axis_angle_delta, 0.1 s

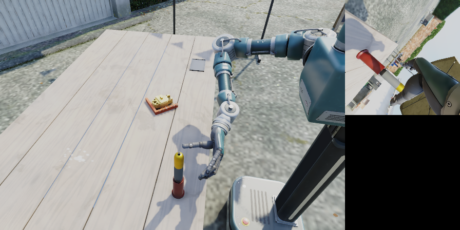R 443 245 927, 81 58 -11, -59 78 -22, 96, tips 15 -12 123, 21 105 125, 4 106 125, -12 107 122, -28 105 102. Base. Camera 422 677 1538, 15 -71 -69, -98 -20 -1

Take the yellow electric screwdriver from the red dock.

position: 2.3 1.6 -0.3; rotation: -0.77 0.64 0.00 0.7; thumb: 0.0 0.1 0.0; index: 0.0 0.2 0.0; middle: 0.0 0.0 0.0; ring: -0.1 0.0 0.0; little: 0.0 0.0 0.0
base: 0.0 0.0 0.0
